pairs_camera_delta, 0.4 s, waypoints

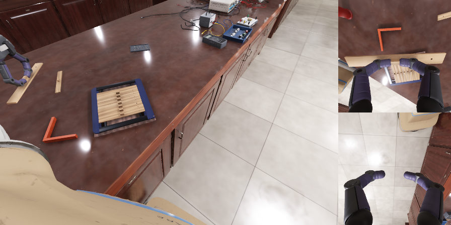R 509 110 284, 0 64 77, -79 -47 39, 39, tips 0 -28 130, 0 27 131. L -489 -109 519, 0 64 77, -17 -76 63, 13, tips 0 16 129, 0 -13 130. Base. Head 28 50. Camera 587, 0 -64 -77

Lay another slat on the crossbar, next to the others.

R: position x=+0 y=-2 z=+1 rotation rx=+0.1 ry=-0.1 rz=+0.1 grip=+1 thumb thumb_x=+0 thumb_y=+0 thumb_z=+0 index index_x=+0 index_y=+0 index_z=+0 | L: position x=+0 y=+0 z=+1 rotation rx=-0.4 ry=-0.1 rz=+0.0 grip=-13 thumb thumb_x=+0 thumb_y=-4 thumb_z=-2 index index_x=+0 index_y=+8 index_z=-4 | base forward=+67 left=-11 turn_left=-1.6
